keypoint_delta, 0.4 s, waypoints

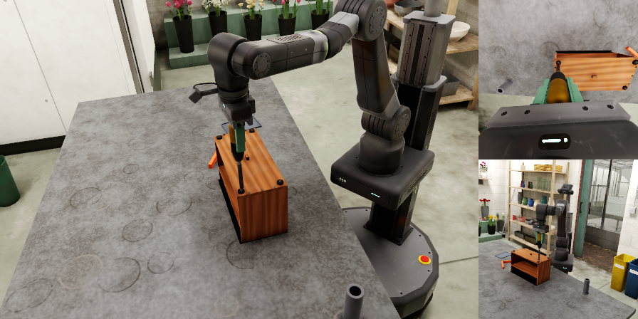R -46 529 798, -1 100 0, -32 0 95, 32. Base. Camera 867, -5 59 81, 100 8 0

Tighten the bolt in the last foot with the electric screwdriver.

R511503496496501533507501466 B500500500
